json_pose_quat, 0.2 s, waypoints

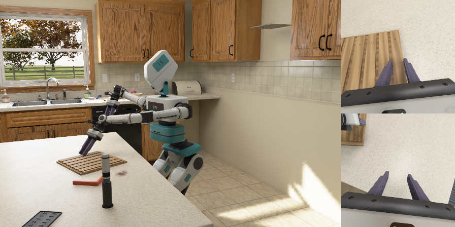R 418 -269 169, 42 1 -91, 0 -100 -1, 62. L 720 -4 29, 64 6 -76, 11 -99 1, 37. Base. Camera 1419 1852 594, -60 -78 -16, -79 61 -1
{"right": {"position": [0.418, -0.269, 0.169], "rotation": [0.004, -0.977, 0.001, -0.213], "gripper": 0.062}, "left": {"position": [0.720, -0.004, 0.029], "rotation": [0.012, -0.937, -0.055, -0.344], "gripper": 0.037}, "base": [0.000, 0.000, 0.000]}

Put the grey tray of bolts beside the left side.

{"right": {"position": [0.419, -0.269, 0.169], "rotation": [0.007, -0.977, 0.004, -0.212]}, "left": {"position": [0.720, -0.004, 0.027], "rotation": [0.010, -0.939, -0.056, -0.340], "gripper": 0.040}}
